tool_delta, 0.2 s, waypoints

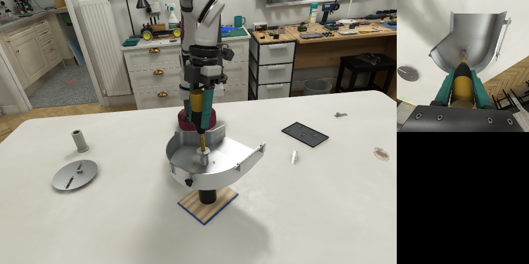R -28 327 540, -16 98 -14, 63 0 -77, 36. Camera 613, -5 56 83, 100 9 0

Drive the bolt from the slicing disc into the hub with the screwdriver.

R501500504500500500490
